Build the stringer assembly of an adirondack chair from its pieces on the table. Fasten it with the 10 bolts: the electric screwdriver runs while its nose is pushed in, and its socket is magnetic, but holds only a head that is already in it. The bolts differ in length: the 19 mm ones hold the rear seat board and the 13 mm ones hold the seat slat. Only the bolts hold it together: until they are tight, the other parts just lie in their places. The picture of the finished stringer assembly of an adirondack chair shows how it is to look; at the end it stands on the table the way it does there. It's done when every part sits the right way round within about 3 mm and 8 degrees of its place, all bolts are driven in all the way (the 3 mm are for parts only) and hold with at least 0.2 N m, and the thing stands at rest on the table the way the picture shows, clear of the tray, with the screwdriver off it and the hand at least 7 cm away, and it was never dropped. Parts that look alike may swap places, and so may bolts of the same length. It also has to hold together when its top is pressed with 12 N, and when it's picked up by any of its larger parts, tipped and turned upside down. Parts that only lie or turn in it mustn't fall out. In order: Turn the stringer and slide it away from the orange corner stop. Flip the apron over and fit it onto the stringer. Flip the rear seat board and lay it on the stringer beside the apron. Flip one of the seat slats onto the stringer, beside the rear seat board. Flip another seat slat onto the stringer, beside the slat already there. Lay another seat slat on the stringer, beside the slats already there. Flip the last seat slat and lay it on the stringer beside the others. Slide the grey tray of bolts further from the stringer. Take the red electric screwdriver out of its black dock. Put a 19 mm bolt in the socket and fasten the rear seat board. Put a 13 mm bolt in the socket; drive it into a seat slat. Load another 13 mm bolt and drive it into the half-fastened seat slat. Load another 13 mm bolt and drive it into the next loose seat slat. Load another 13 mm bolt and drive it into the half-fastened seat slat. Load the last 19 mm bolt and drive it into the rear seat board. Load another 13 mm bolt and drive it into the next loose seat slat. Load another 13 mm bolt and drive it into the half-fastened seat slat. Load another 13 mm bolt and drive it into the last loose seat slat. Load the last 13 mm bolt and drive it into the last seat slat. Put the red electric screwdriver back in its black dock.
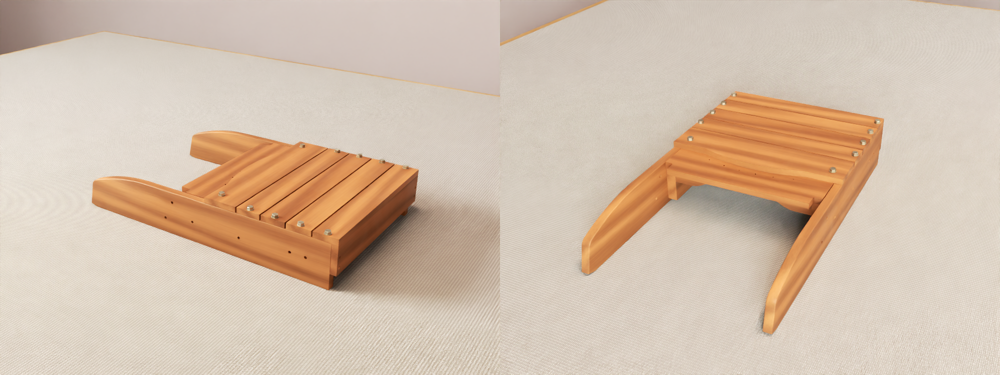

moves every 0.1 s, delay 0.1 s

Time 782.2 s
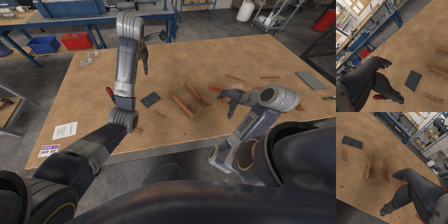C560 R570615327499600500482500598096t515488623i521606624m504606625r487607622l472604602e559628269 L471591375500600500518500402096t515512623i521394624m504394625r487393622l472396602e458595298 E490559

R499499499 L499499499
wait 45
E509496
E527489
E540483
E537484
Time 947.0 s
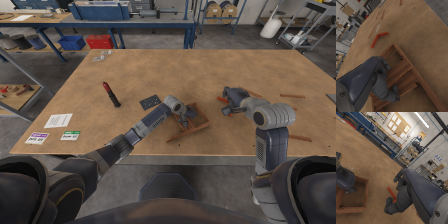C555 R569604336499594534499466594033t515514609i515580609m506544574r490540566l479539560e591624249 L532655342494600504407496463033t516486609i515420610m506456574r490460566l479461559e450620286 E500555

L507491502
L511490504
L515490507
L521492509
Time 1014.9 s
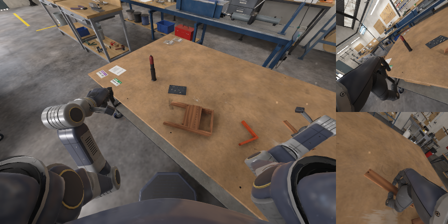C555 R682651314502600504595497530011t518529606i517565607m506545563r490543556l478542551e590621266 L434606334500594534500534406026t516481606i516425608m506456574r490460566l479461560e439634254 E500555

R456480506502486498500
R456480507503486498500
R456480507503486499500
R456479507503486499500
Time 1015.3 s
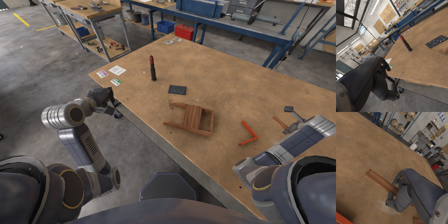C555 R663643317505600508587491549011t518529606i517565607m506545562r490543556l478542551e580628261 L434606334500594534500534406026t516481606i516425608m506456574r490460566l479461560e440634255 E500555

R456480507503486498500
R457480507503486498500
R457480508503486499500
R457480507503486499500
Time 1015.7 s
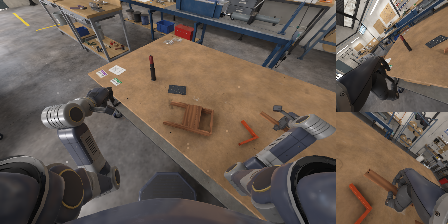C555 R645634320507599514574486565011t518529606i517565607m506545562r490543556l478542551e572631257 L434606334500594534500534406026t516481606i516425608m506456574r490460566l479461560e440634255 E500555

R456480507503486498500
R456479507503486498500
R457480507503486498500
R457480507503487498500
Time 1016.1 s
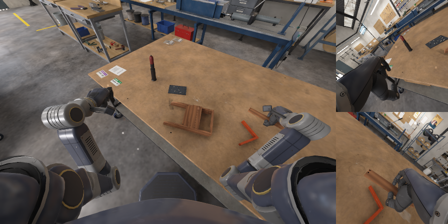C555 R626625324507598519559480579011t518529606i517565607m506545563r490543556l478542551e568633254 L434606334500594534500534406026t516481606i516425608m506456574r490460566l479461560e440634255 E500555

R457479506503487499500t500512494
R458479506503486499500
R458481507503486498500
R458482507503486498500
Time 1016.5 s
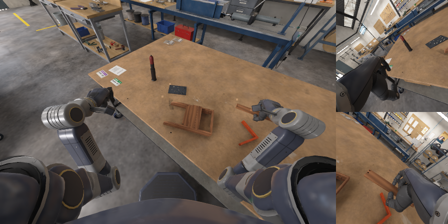C555 R607617327505597525541475588011t517529606i517565607m506545562r490543556l478542551e566634254 L434606334500594534500534406026t516481606i516425608m506456574r490460566l479461560e440634255 E500555

R457481507502486498500
R457480506502487498500
R458480506503487498500
R460482506503487499500e507497509
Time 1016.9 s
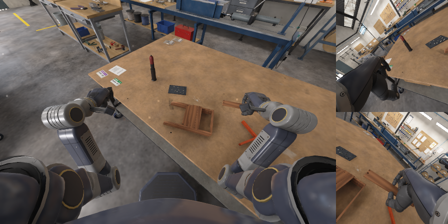C555 R588608330504595529521470593011t517529606i517565607m506545562r490543556l478542551e566633256 L434606334500594534500534406026t516481606i516425608m506456574r490460566l479461560e440634255 E500555

R463483505503488499500
R469485504502490499500
R478489503502492499500
R488493502501495499500
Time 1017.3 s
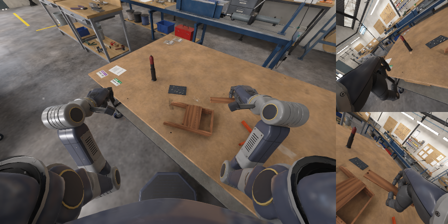C555 R572601333500594534504466594011t517529606i517565607m506545562r490543556l478542551e568631261 L434606334500594534500534406026t516481606i516425608m506456574r490460566l479461560e440634254 E500555

R495497500
hold
hold
R500499499
